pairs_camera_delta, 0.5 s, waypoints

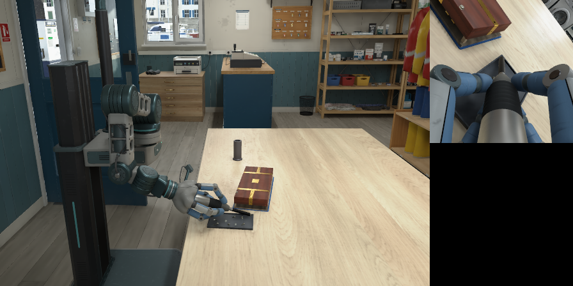R 12 216 1219, 89 38 24, 12 30 -95, 25, tips 0 -27 156, 29 0 156, 0 17 157, -16 0 157. Base. Camera 1374, -1 -95 -30

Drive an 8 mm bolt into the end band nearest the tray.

position x=+2 y=+1 z=+5 rotation rx=+12.3 ry=+4.0 rz=+4.4 grip=-14 thumb thumb_x=+1 thumb_y=+27 thumb_z=-15 index index_x=-45 index_y=-10 index_z=-31 middle middle_x=+6 middle_y=-29 middle_z=-20 ring ring_x=+31 ring_y=-11 ring_z=-22 | base forward=+0 left=+0 turn_left=+0.0
